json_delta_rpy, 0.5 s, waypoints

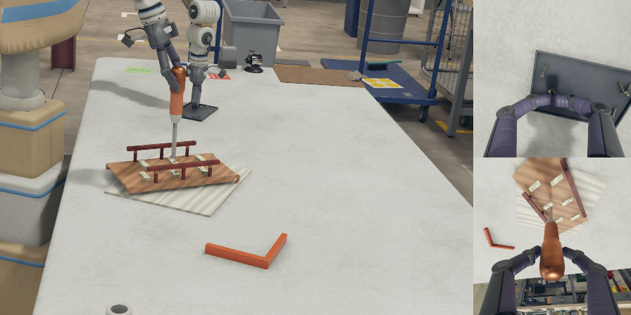R 493 -165 251, 39 9 -92, -14 99 4, 29, tips 0 -24 145, 0 22 146. L 364 427 0, -1 7 -100, 18 -98 -7, 0, tips 0 6 126, 0 -7 129. Base. Camera 1026 -1787 739, -21 91 -36, 96 26 9

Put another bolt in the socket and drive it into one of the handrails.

{"right": {"position": {"x": -0.2, "y": -0.8, "z": 0.9}, "rotation": {"roll": 0.1, "pitch": 0.2, "yaw": 0.0}, "grip": 0.12, "thumb": {"thumb_x": 0.0, "thumb_y": 23.6, "thumb_z": -9.9}, "index": {"index_x": 0.0, "index_y": -33.0, "index_z": -16.3}}, "left": {"position": {"x": -0.1, "y": 0.2, "z": -1.7}, "rotation": {"roll": 0.3, "pitch": 0.2, "yaw": 0.7}, "thumb": {"thumb_x": 0.0, "thumb_y": 1.4, "thumb_z": 2.3}, "index": {"index_x": 0.0, "index_y": 3.1, "index_z": -1.8}}, "base": {"forward": -0.2, "left": 0.4, "turn_left": 0.0}}
